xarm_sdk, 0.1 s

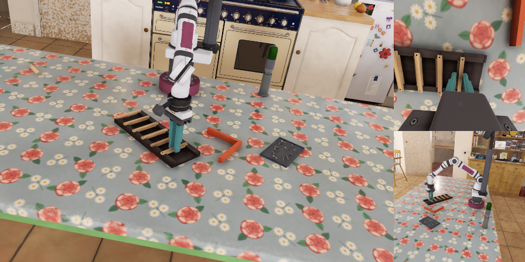R 476 70 25, 0 0 -100, 63 78 0, 14. Camera 1395 191 644, -86 -6 -51, -13 98 12
arm.set_servo_cartesian([475.6, 69.9, 24.6, 179.8, 0.0, 140.9])
arm.set_gripper_position(149)

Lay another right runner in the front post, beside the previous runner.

arm.set_servo_cartesian([475.7, 69.8, 23.6, 179.8, -0.1, 140.9])
arm.set_gripper_position(308)
